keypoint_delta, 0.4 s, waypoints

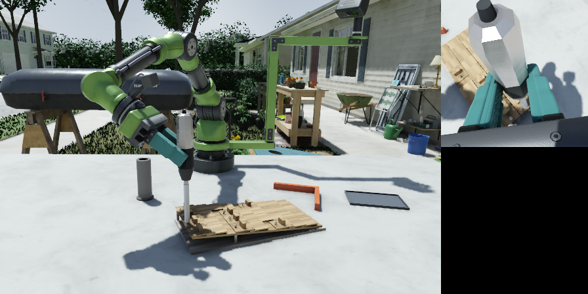R -74 172 629, 79 59 -17, -22 1 -98, 30. Camera 359, 0 24 97, 100 -1 0

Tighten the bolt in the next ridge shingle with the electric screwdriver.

R501503501491503471503502527
